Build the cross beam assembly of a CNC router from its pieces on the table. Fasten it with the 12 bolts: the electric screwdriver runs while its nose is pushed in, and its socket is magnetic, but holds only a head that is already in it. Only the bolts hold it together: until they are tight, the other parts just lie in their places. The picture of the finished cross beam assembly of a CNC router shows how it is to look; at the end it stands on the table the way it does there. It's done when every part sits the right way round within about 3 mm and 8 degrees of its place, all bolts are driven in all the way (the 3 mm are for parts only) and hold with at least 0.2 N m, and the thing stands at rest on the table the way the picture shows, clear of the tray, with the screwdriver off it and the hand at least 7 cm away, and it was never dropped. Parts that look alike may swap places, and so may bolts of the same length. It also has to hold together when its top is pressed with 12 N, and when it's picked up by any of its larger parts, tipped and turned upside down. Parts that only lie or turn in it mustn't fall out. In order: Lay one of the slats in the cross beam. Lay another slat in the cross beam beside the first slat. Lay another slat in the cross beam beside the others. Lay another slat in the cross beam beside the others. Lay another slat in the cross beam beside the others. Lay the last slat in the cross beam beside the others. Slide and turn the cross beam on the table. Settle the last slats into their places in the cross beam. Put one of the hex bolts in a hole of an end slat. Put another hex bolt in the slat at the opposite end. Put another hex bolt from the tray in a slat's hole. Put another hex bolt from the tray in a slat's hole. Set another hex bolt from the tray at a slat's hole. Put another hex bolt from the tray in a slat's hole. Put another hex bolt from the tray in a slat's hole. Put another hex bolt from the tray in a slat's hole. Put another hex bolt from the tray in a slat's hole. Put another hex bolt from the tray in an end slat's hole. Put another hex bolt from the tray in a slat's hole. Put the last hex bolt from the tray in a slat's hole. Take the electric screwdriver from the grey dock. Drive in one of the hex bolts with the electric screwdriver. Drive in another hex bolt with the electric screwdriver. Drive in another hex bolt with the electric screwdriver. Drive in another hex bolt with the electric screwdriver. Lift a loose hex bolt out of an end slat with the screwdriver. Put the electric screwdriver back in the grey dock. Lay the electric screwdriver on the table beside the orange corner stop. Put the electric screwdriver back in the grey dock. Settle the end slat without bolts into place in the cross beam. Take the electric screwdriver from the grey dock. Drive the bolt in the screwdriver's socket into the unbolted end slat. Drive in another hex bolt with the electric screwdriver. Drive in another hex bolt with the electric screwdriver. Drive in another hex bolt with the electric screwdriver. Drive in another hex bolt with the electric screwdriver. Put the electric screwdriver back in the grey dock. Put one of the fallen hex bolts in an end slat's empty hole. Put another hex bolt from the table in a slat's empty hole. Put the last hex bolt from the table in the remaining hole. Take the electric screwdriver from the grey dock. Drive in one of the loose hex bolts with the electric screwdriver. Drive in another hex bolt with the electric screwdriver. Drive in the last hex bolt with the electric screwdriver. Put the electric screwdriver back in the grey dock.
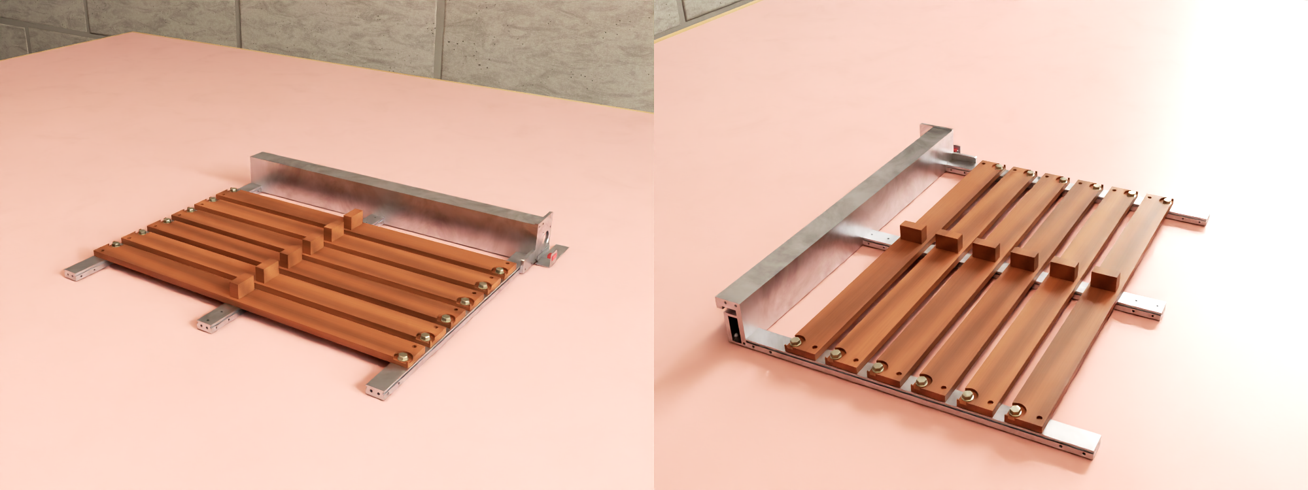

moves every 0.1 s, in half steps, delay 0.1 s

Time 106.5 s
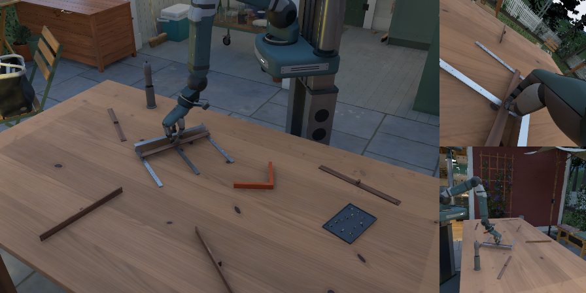C534 R457706576504600493410500456000t515539624i516553625m507545563e495568606

Ri501493498
hold
hold
hold
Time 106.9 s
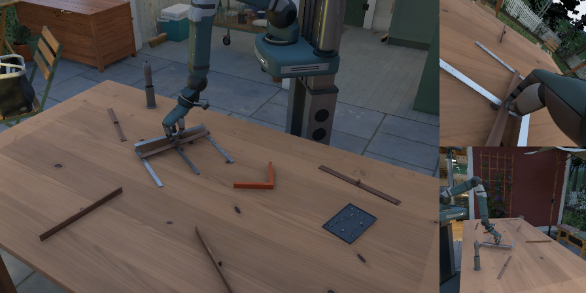C534 R457706576504600493410500456000t515539624i516553626m507545563e495568606

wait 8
Rt502507498
R500500500499502498500
R498500501498504496500
R498498501499504498500
R498498501499502498500t501507498
